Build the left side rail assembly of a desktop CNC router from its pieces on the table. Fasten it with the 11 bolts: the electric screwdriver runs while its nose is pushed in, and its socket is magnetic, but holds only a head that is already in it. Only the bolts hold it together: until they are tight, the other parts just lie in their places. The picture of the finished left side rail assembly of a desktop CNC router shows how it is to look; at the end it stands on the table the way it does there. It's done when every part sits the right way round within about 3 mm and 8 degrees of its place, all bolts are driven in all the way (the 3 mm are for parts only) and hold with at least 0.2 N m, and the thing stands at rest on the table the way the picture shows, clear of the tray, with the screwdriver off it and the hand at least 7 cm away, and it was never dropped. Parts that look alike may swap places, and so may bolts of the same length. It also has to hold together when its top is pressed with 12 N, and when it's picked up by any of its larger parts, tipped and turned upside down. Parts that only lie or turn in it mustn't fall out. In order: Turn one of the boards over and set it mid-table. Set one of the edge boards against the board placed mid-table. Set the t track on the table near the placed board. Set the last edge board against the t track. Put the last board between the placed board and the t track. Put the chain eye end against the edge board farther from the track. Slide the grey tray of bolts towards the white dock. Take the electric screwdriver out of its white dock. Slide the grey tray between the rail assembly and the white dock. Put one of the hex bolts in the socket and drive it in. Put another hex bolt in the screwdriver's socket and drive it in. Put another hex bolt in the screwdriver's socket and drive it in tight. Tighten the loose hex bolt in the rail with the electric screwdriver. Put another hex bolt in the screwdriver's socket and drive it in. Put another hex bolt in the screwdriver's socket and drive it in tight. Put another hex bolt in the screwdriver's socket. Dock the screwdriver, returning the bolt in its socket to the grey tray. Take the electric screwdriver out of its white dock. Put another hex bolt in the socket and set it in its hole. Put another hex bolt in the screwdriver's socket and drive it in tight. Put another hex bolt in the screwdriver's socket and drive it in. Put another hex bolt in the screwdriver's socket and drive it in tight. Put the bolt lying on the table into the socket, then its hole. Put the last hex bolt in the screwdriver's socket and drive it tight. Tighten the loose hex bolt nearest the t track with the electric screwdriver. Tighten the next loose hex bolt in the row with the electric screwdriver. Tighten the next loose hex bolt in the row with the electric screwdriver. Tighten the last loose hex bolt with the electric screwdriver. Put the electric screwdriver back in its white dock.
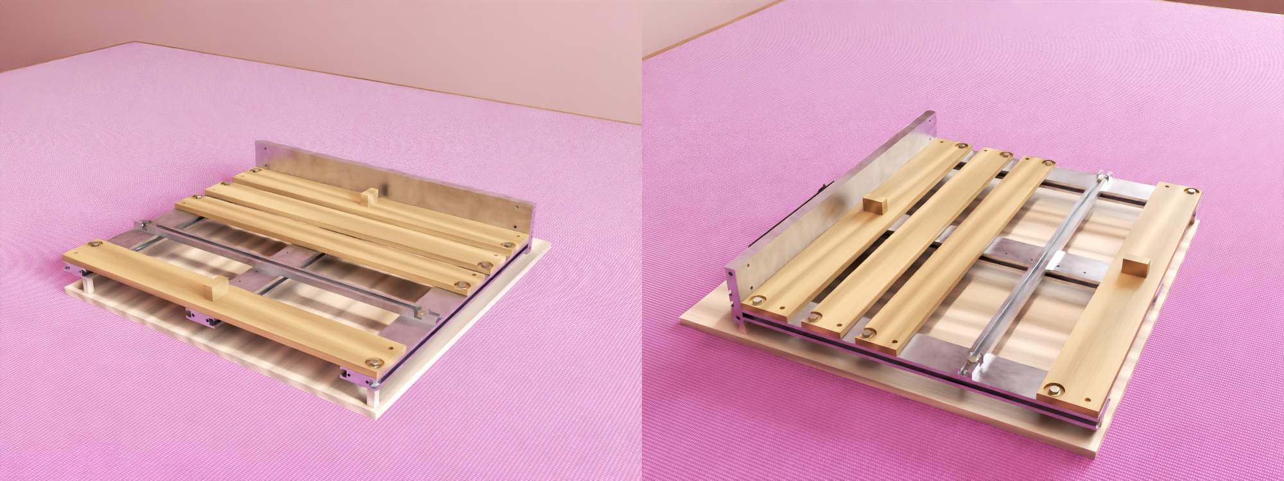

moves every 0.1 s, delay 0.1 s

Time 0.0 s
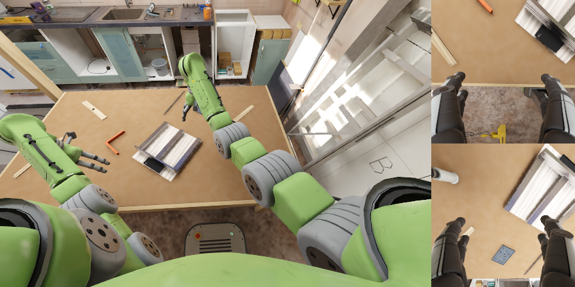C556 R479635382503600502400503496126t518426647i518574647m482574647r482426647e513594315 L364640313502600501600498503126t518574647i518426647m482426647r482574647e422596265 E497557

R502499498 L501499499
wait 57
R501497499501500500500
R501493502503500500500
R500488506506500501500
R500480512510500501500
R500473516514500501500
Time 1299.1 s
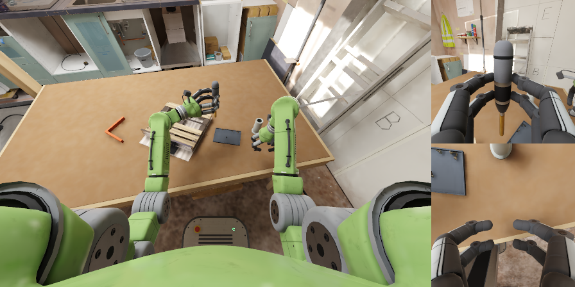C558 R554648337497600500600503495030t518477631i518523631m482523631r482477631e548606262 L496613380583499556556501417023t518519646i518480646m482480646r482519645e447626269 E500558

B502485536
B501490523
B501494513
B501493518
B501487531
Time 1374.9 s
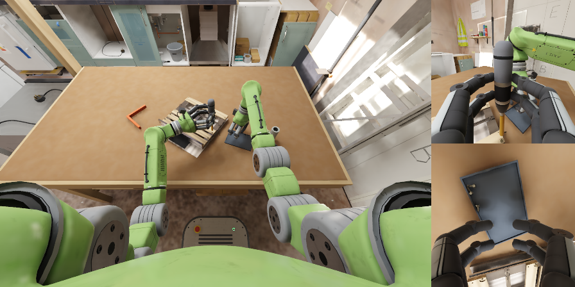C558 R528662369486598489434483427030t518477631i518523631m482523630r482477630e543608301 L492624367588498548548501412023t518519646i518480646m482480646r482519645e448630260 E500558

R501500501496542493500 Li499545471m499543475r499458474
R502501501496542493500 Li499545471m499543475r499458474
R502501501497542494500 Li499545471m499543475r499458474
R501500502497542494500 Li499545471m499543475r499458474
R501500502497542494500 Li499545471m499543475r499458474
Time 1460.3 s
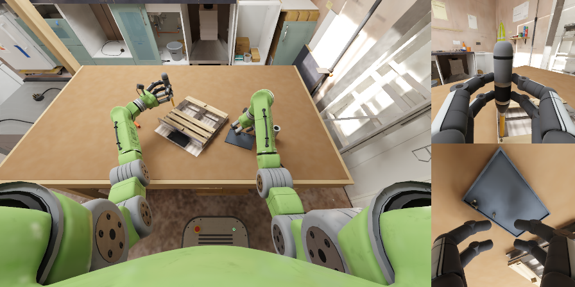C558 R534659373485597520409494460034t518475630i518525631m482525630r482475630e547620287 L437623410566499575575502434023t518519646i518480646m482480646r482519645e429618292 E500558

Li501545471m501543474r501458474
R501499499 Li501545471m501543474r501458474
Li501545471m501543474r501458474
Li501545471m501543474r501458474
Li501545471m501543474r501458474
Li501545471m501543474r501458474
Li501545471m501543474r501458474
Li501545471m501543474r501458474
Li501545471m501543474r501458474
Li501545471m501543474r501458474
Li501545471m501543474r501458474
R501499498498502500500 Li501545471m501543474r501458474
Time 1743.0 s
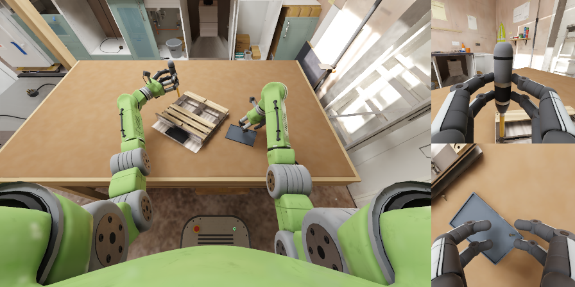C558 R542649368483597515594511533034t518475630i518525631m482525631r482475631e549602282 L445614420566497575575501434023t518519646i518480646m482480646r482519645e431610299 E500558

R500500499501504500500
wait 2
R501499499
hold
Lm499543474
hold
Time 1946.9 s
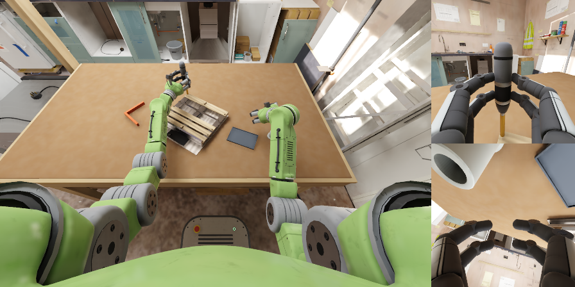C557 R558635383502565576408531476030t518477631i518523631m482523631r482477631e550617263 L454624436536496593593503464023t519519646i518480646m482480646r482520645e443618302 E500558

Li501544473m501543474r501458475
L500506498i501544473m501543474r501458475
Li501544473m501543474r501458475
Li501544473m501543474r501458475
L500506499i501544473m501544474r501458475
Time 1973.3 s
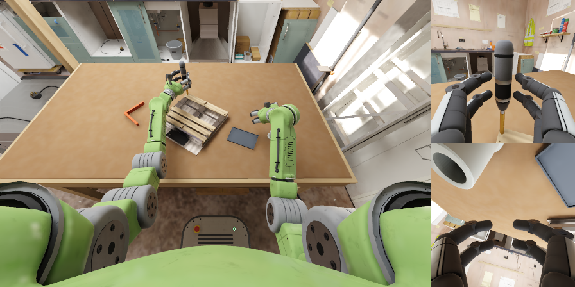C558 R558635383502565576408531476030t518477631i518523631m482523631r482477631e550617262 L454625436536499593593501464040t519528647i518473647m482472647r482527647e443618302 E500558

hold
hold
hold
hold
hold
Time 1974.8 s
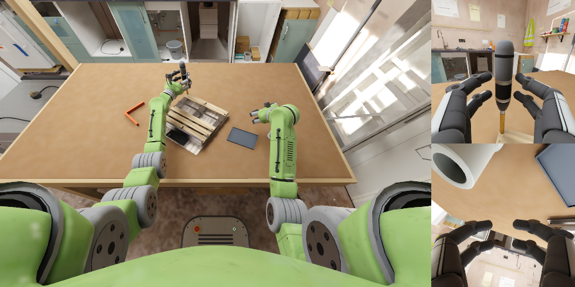C558 R558635383502565576408531476030t518477631i518523631m482523631r482477631e550617262 L454625436536499593593501464040t519528646i518473647m482472647r482528647e443618302 E500558

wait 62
L501499499
L501498499t500499500m500501500r500499500
hold
L500498499500500499500
L500499499
hold
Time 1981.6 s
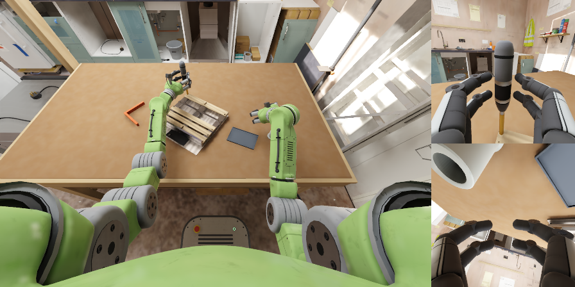C558 R558635383502565576408531476030t518477631i518523631m482523631r482477631e550617262 L454625436536499593593500464039t519527646i518473647m482472647r482527647e443618302 E500558

hold
Lt500499500i500503500m500503500r500498500
Lt500495500i500506500m500506500r500495500
hold
Lt500495500i500506500m500506500r500495500
Lt500495500i500506500m500506500r500495500
Lt500499500i500502499m500502499r500499500
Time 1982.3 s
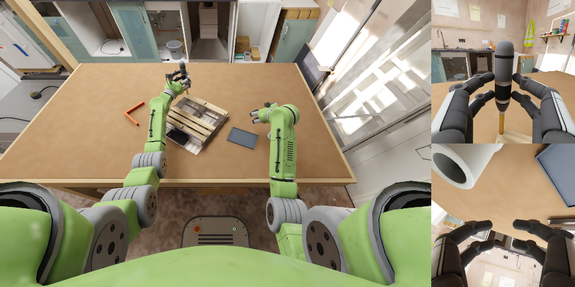C558 R558635383502565576408531476030t518477631i518523631m482523631r482477631e550617262 L454625436536499593593500464029t519523647i518478647m482477647r482523647e443618302 E500558

Lt500497498i500507497m500507497r500495498
Lt500496498i500508497m500508497r500493498
Li500507498r500493498
Lt500495499
hold
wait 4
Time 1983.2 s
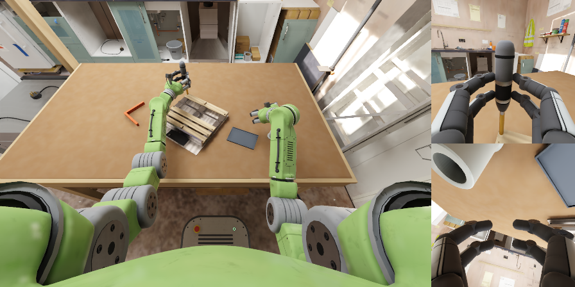C558 R558635383502565576408531476030t518477631i518523631m482523631r482477631e550617262 L454625436536499593593500464027t519522646i518479647m482479647r482522647e443618302 E500558

hold
hold
hold
hold
Lr500493498
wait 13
Lm500506499
Lt500486495i500518493m500519493r500480492
Lt500475489i500534484m500534483r500466483
Lt500468483i500544473m500545472r500456473
Li500545472
Lm500545472
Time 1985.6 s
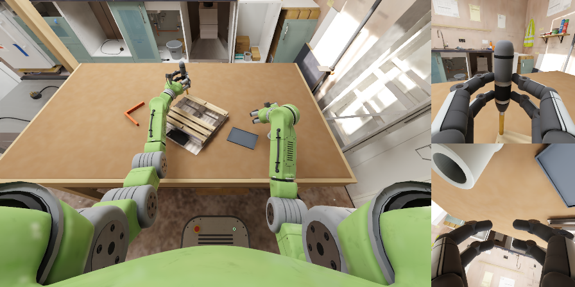C558 R558635383502565576408531476030t518477631i518523631m482523631r482477631e550617262 L454625436536499593593500464024t519520645i518480646m482479646r482519645e443618302 E500558

Lt500471485r500459475
hold
hold
hold
hold
hold
hold
hold
Lm500545471
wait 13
Lr500459476
hold
hold
hold
Lm500546471
hold
hold
hold
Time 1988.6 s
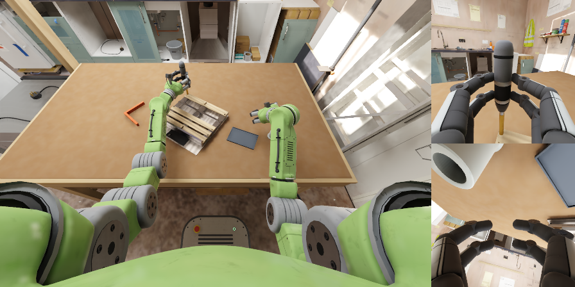C558 R558635383502565576408531476030t518477631i518523631m482523631r482477631e550617262 L454625436536499593593500464024t519519645i518480646m482479646r482519645e443618302 E500558

hold
Li500545472
Li500545471
Lt500471486
hold
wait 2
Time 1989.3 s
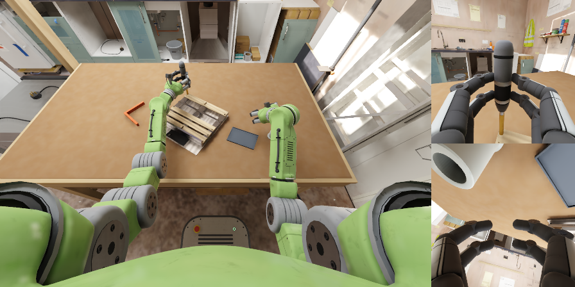C558 R558635383502565576408531476030t518477631i518523631m482523631r482477631e550617262 L454625436536499593593500464024t519519645i518480646m482479646r482519645e443618302 E500558

hold
hold
hold
Lm500546470
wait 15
L500497498
L500495498t500472486
L499490498
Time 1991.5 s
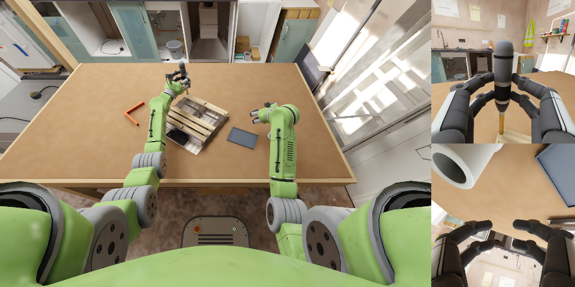C558 R558635383502565576408531476030t518477631i518523631m482523631r482477631e550617262 L454625436536499593593500464024t519519645i518480646m482479646r482519645e443618301 E500558

L499483498
R500499498 L502479496r500459477
L508482492
L518486486
L529490478
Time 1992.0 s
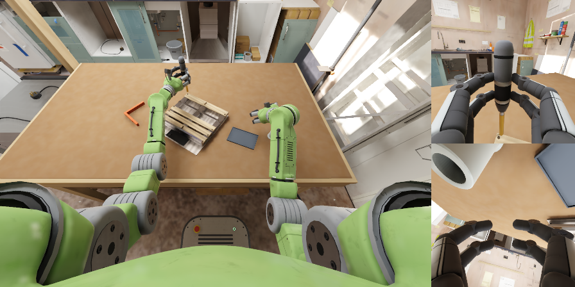C558 R558635383502565576408531476030t518477631i518523631m482523631r482477631e550617262 L456617434536499593593500464024t519519645i518480646m482480646r482519645e444617300 E500558

L538494473
L542497472500501500500
L543499470
L543500467
L542499466
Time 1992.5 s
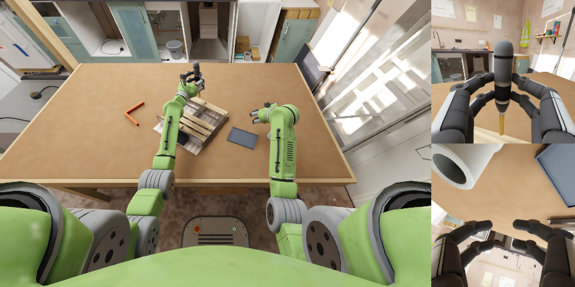C558 R558635383502565576408531476030t518477631i518523631m482523631r482477631e550617262 L477616419536500593593500464024t519519645i518480646m482480646r482519645e451620286 E500558

L541499467
L540499468
L540500468e508490477
Re500500501 L537500470500500500500
L534499474e505484484
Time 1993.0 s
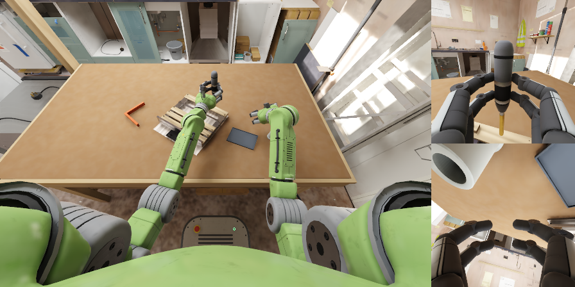C558 R558637383502565576408530476030t518477631i518523631m482523631r482477631e550619262 L498619402536500593593500464024t519519645i518480646m482480646r482519645e456620271 E500558

L530501477500501501500
L523505482
L516506487
L508507492
L501505497
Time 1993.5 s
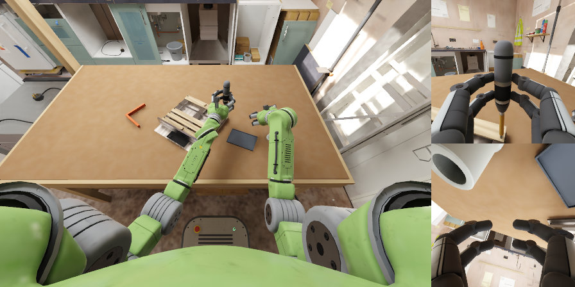C558 R558639383502565576408530476030t518477631i518523631m482523631r482477631e550621262 L511623392536501593593501464024t519519645i518480646m482480646r482519645e458622265 E500558

L499502499
hold
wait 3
Lm500546469
Li500546470
hold
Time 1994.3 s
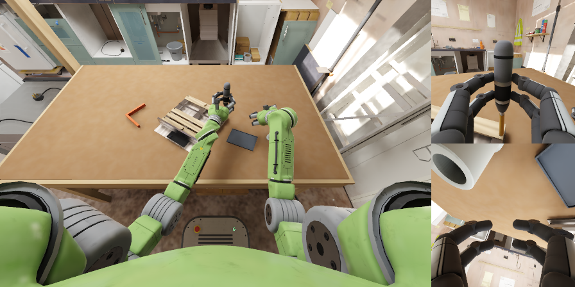C558 R558639383502565576408530476030t518477631i518523631m482523631r482477631e550621262 L511624392536501593593501464024t519519645i518480646m482480646r482519645e458623265 E500558

hold
Lm500545470
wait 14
Lr500459477
hold
hold
hold
hold
hold
hold
hold
hold
hold
Lt500472487
hold
hold
Li500545470
Lt500471486
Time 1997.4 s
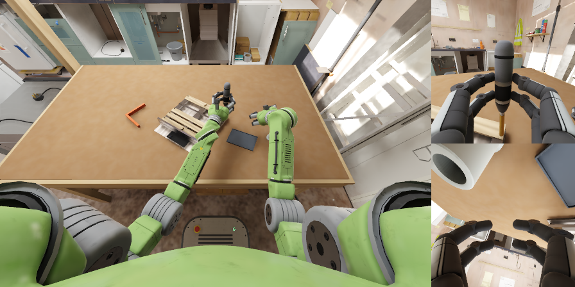C558 R558639383502565576408530476030t518477631i518523631m482523631r482477631e550621262 L511624392536501593593501464024t519520645i518480646m482480646r482520645e458623265 E500558

hold
Li500544471
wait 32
Lm500544471
hold
hold
hold
hold
hold
hold
hold
hold
hold
hold
hold
Lt500470485
hold
hold
hold
hold
hold
hold
L500499500
L500499502
L500500502
L499502500
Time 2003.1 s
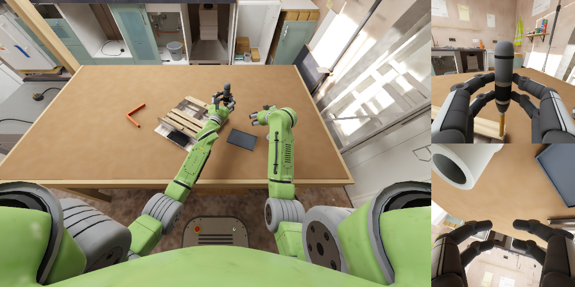C558 R558639383502565576408530476030t518477631i518523631m482523631r482477631e550621262 L511624393536501593593501464024t519520645i518481646m482480646r482520645e459623265 E500558

L499503499
L499502499
L499501499
hold
hold
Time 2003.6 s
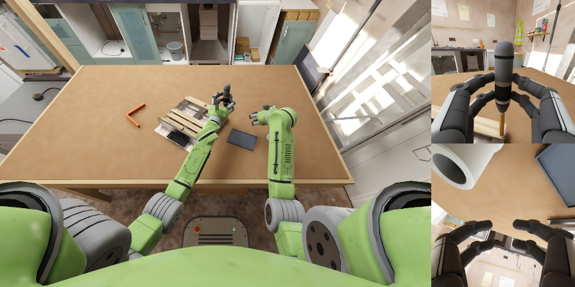C558 R558639383502565576408530476030t518477631i518523631m482523631r482477631e550621262 L511626393536501593593501464024t519520645i518481646m482480646r482520645e459624265 E500558

hold
hold
hold
hold
hold
hold
hold
Lr501458476
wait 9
Lm501544472
hold
hold
hold
hold
hold
hold
hold
Lr501458476
Lr501458476
Lr501458476
Lr501458476
Lr501458476
Lr501458476
Lr501458476
L500498499r501458476
Li501544472r501458476
L501498499r501458476
Lr501458476
Lr501458476
L499498499m501544472r501458476
Lm501544472r501458476
Lm501544472r501458476
Lm501544472r501458476
Lm501544472r501458476
Lm501544472r501458476
Lm501544472r501458476
Li501544472m501544472r501458476
Li501544472m501544472r501458476
Li501544472m501544472r501458476
Li501544472m501544472r501458476
Li501544472m501544472r501458476
Li501544472m501544472r501458476
Li501544472m501544472r501458476
Li501544472m501544472r501458476
Li501544472m501544472r501458476
Li501544472m501544472r501458476
Li501544472m501544472r501458476
Li501544472m501544472r501458476
Li501544472m501544472r501458476
Li501544472m501544472r501458476
Li501544472m501544472r501458476
Li501544472m501544472r501458476
Li501544472m501544472r501458476
Li501544472m501544472r501458476
Li501544472m501544472r501458476
Li501544472m501544472r501458476
Li501544472m501544472r501458476
L500499499i501544472m501544472r501458476
L500501499i501544472r501458476
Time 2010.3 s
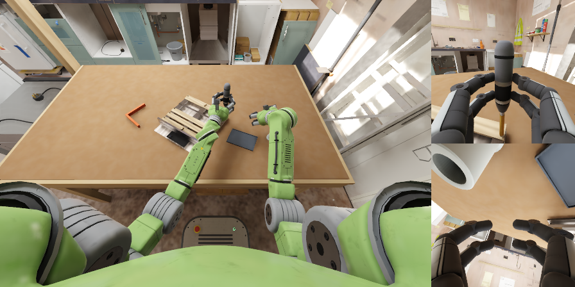C558 R558639383502565576408530476030t518477631i518523631m482523631r482477631e550621262 L511626393536501593593501464024t519520645i518480646m482480646r482520645e459624266 E500558

L500503500i501544472r501458476
L500504500i501544472r501458476
L499506499i501544472r501458476
L499507498i501544472r501458476
Li501544472r501458476
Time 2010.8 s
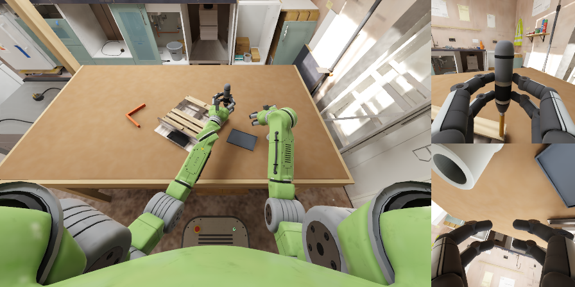C557 R558639383502565576408531476030t518477631i518523631m482523631r482477631e550621263 L511627394536500593593501464024t519520646i518481646m482480646r482520645e459625266 E500558

L499506499i501544472r501458476
L499506499i501544472r501458476
Li501544472r501458476
Li501544472r501458476
Li501544472r501458476e500509500
